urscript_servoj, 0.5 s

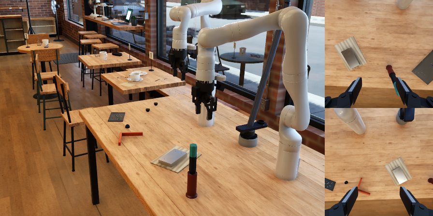R joints 26 -1 -1 95 0 86 151, 333 -190 1135, 0 0 -100, 4 100 0, 85. L joints -7 15 -36 90 9 78 147, 425 187 1079, 0 0 -100, -5 100 0, 72. Camera 1146 1254 1576, -42 -84 -35, -90 44 0
servoj([0.4578, -0.0153, -0.0124, 1.6586, 0.0011, 1.4996, 2.6322]) # right
rq_move(2) # right
servoj([-0.1166, 0.2618, -0.6328, 1.5751, 0.1588, 1.3572, 2.5583]) # left
rq_move(39) # left

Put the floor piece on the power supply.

servoj([0.2840, -0.0338, 0.1535, 1.8097, 0.0038, 1.3683, 2.6484]) # right
rq_move(129) # right
servoj([-0.2507, 0.2436, -0.4888, 1.7131, 0.1231, 1.2180, 2.3347]) # left
rq_move(179) # left
